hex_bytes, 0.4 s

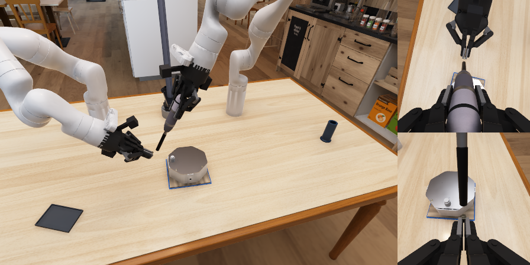R -161 514 558, 73 65 21, 26 2 -97, 2. L -54 362 586, -42 90 -11, -41 -8 91, 32. Camera 1438, 1 61 79, 100 -2 0

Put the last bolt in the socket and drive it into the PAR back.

82680282D800800800FF48117F97E7800800800BCB
